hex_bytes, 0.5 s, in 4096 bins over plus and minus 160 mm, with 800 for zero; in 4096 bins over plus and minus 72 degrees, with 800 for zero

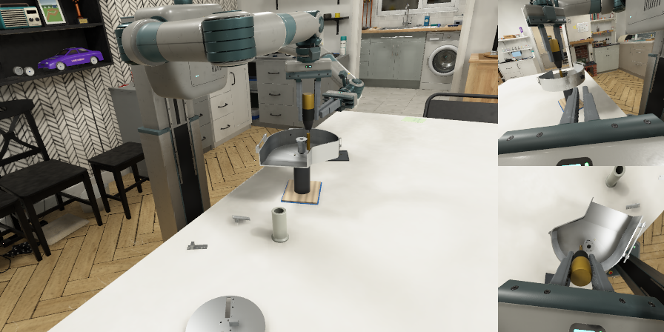R 160 303 1001, 0 100 1, -99 0 10, 36. L 238 362 1215, -68 15 -72, -73 0 68, 10. Base. Camera 563, -3 42 91, 100 8 0

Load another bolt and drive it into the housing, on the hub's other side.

80E7FE824800800800FF9800800800800800800EBD800800800
